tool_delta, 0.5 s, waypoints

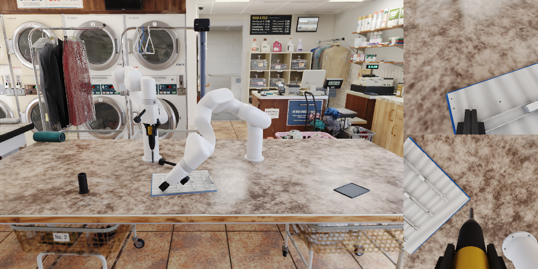R -272 379 1420, 1 100 0, -82 1 57, 35. L -180 587 1184, -70 71 12, 18 1 98, 0. Camera 627, 0 27 96, 100 0 0

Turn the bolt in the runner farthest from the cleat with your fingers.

R500500499500500500465 L501500498498499500500
